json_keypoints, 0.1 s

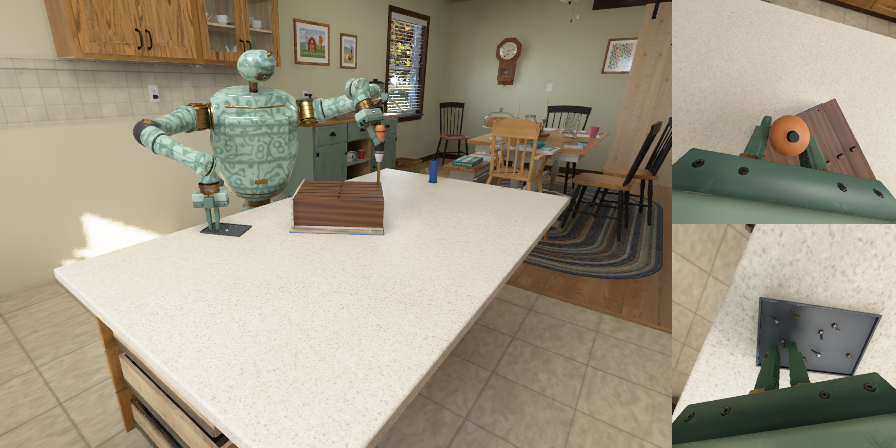R 567 -238 779, 0 0 -100, 23 97 0, 13. L 603 371 1043, 45 26 -85, 49 -87 0, 35. Base. Camera 1854 -268 1240, -88 33 -35, 35 94 0
{"right": {"points": [566.6, -238.0, 899.2, 563.0, -253.8, 779.2, 570.4, -221.8, 779.2]}, "left": {"points": [548.4, 339.9, 1144.9, 616.3, 347.0, 1042.5, 589.2, 394.9, 1042.6]}, "base": [0.0, 0.0, 0.000]}

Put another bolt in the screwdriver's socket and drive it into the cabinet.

{"right": {"points": [567.1, -237.7, 894.7, 563.6, -252.8, 774.6, 570.7, -222.3, 774.7]}, "left": {"points": [549.5, 340.8, 1139.7, 608.7, 362.8, 1037.1, 598.9, 380.2, 1037.1]}, "base": [0.0, -0.1, 0.000]}
